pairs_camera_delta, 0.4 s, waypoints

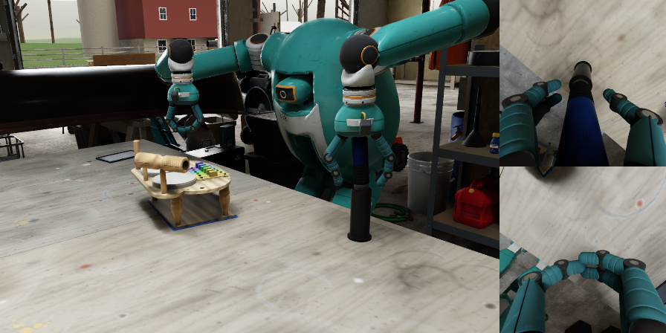R -189 -98 1328, 3 97 26, -99 -1 13, 0, tips 0 -5 128, 12 3 129, -12 4 130. L 214 22 877, 7 95 29, -99 3 15, 62, tips 0 39 145, 12 -39 146, -12 -40 146. Base. Camera 383, -3 -96 -26

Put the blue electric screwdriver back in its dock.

R: position x=+0 y=+0 z=+0 thumb thumb_x=+0 thumb_y=+0 thumb_z=+0 index index_x=+0 index_y=+0 index_z=+0 middle middle_x=+0 middle_y=-1 middle_z=-1 | L: position x=-1 y=-55 z=-15 rotation rx=+0.1 ry=+0.0 rz=+0.0 thumb thumb_x=+0 thumb_y=+1 thumb_z=+0 index index_x=+0 index_y=+0 index_z=+0 middle middle_x=+0 middle_y=+0 middle_z=+0 | base forward=+0 left=+0 turn_left=+0.0
